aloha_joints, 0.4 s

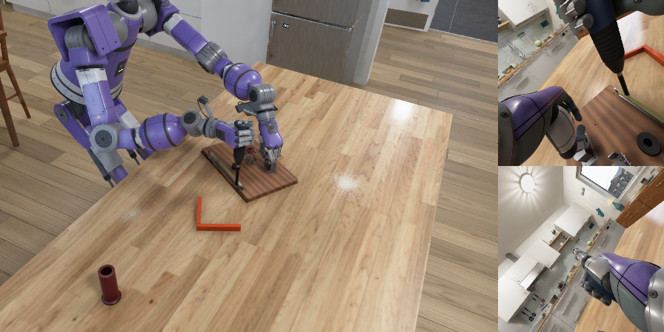R joints 51 20 -21 100 -36 -31 147, 680 -160 997, 82 57 8, 57 -82 7, 0, tips 65 95 80, 21 36 77, 5 34 74, -11 32 72. L joints 95 -9 -45 33 44 -56 -12, 687 -88 831, 0 0 -100, -76 65 0, 2, tips 17 -34 106, 18 -59 108, 6 -44 74, -10 -40 66. Torso joints 384. Base. Camera 1054 -1205 1717, -28 74 -62, 91 41 8
[1.666, -0.156, -0.781, 0.578, 0.762, -0.974, -0.208, 0.02, 0.017, -0.034, 0.106, 0.018, -0.059, 0.108, 0.006, -0.044, 0.074, -0.010, -0.040, 0.066, 0.890, 0.358, -0.374, 1.740, -0.628, -0.536, 2.564, 0.00, 0.065, 0.095, 0.080, 0.021, 0.036, 0.077, 0.005, 0.034, 0.074, -0.011, 0.032, 0.072, 0.384, 0.000, 0.000, 0.000]

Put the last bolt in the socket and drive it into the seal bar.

[1.669, -0.158, -0.780, 0.572, 0.764, -0.972, -0.211, 0.02, 0.017, -0.034, 0.106, 0.018, -0.059, 0.108, 0.006, -0.044, 0.074, -0.010, -0.040, 0.066, 0.885, 0.352, -0.365, 1.730, -0.637, -0.521, 2.573, 0.00, 0.064, 0.095, 0.080, 0.022, 0.039, 0.070, 0.005, 0.037, 0.068, -0.011, 0.034, 0.067, 0.384, 0.000, 0.000, 0.000]
